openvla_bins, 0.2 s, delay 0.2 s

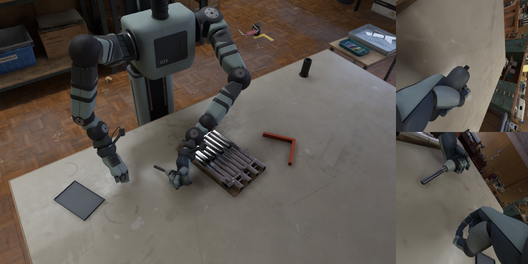R -269 170 1116, -4 72 69, 64 55 -54, 0, tips 15 33 91, 16 44 91, 5 38 53, -8 36 48. L -95 176 1041, -63 39 -67, -19 -92 -35, 0, tips 31 -55 85, 16 -28 62, 4 -27 61, -7 -24 56. Base. Camera 939, 1 -70 -71

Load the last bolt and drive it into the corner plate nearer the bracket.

136 122 133 127 96 95 0 128 128 128 128 128 128 128 128 128 128 128 128 128 128 128 128 128 128 0 128 128 128 128 128 128 128 128 128 128 128 128 128 128 128
